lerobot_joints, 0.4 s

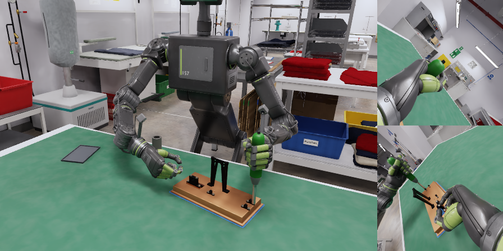R joints 54 4 -62 50 113 -51 8, 502 157 87, -60 73 -34, 80 56 -20, 5, tips 18 33 106, 18 62 108, 6 43 74, -10 40 66, -21 39 59. L joints 1 34 2 104 -27 -14 145, 572 365 215, 85 -52 5, -51 -85 -13, 0, tips 35 -63 103, 20 -36 70, 5 -35 69, -9 -31 65, -21 -30 63. Torso joints 390. Base. Camera 1270 567 562, -83 -42 -36, -46 89 1
{"right_j1.pos": 53.6, "right_j2.pos": 3.9, "right_j3.pos": -61.8, "right_j4.pos": 50.2, "right_j5.pos": 112.8, "right_j6.pos": -50.8, "right_j7.pos": 7.9, "right_grip.pos": 5, "right_thumb_x.pos": 17.6, "right_thumb_y.pos": 32.8, "right_thumb_z.pos": 106.5, "right_index_x.pos": 17.9, "right_index_y.pos": 61.6, "right_index_z.pos": 108.0, "right_middle_x.pos": 6.2, "right_middle_y.pos": 43.2, "right_middle_z.pos": 74.3, "right_ring_x.pos": -9.9, "right_ring_y.pos": 40.3, "right_ring_z.pos": 66.2, "right_little_x.pos": -21.2, "right_little_y.pos": 39.3, "right_little_z.pos": 59.3, "left_j1.pos": 1.2, "left_j2.pos": 34.0, "left_j3.pos": 1.8, "left_j4.pos": 103.8, "left_j5.pos": -26.6, "left_j6.pos": -13.9, "left_j7.pos": 145.0, "left_grip.pos": 0, "left_thumb_x.pos": 35.4, "left_thumb_y.pos": -63.2, "left_thumb_z.pos": 102.8, "left_index_x.pos": 19.8, "left_index_y.pos": -36.2, "left_index_z.pos": 69.7, "left_middle_x.pos": 5.3, "left_middle_y.pos": -34.8, "left_middle_z.pos": 69.5, "left_ring_x.pos": -9.3, "left_ring_y.pos": -30.9, "left_ring_z.pos": 65.0, "left_little_x.pos": -21.2, "left_little_y.pos": -29.9, "left_little_z.pos": 63.2, "t1.pos": 389.6, "forward.pos": 0.0, "left.pos": 0.0, "turn_left.pos": 0.0}

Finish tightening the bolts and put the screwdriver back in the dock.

{"right_j1.pos": 53.7, "right_j2.pos": 3.7, "right_j3.pos": -61.7, "right_j4.pos": 50.0, "right_j5.pos": 112.8, "right_j6.pos": -50.9, "right_j7.pos": 7.8, "right_grip.pos": 4, "right_thumb_x.pos": 17.7, "right_thumb_y.pos": 33.0, "right_thumb_z.pos": 106.9, "right_index_x.pos": 17.8, "right_index_y.pos": 61.4, "right_index_z.pos": 107.8, "right_middle_x.pos": 6.2, "right_middle_y.pos": 43.4, "right_middle_z.pos": 74.6, "right_ring_x.pos": -9.9, "right_ring_y.pos": 40.3, "right_ring_z.pos": 66.0, "right_little_x.pos": -21.0, "right_little_y.pos": 39.3, "right_little_z.pos": 59.3, "left_j1.pos": 1.2, "left_j2.pos": 33.0, "left_j3.pos": 2.4, "left_j4.pos": 102.9, "left_j5.pos": -27.3, "left_j6.pos": -12.4, "left_j7.pos": 145.0, "left_grip.pos": 0, "left_thumb_x.pos": 34.3, "left_thumb_y.pos": -65.5, "left_thumb_z.pos": 101.2, "left_index_x.pos": 20.5, "left_index_y.pos": -43.2, "left_index_z.pos": 54.7, "left_middle_x.pos": 5.2, "left_middle_y.pos": -45.7, "left_middle_z.pos": 59.3, "left_ring_x.pos": -11.0, "left_ring_y.pos": -42.9, "left_ring_z.pos": 53.8, "left_little_x.pos": -21.3, "left_little_y.pos": -38.8, "left_little_z.pos": 48.1, "t1.pos": 389.5, "forward.pos": 0.1, "left.pos": -0.1, "turn_left.pos": 0.0}
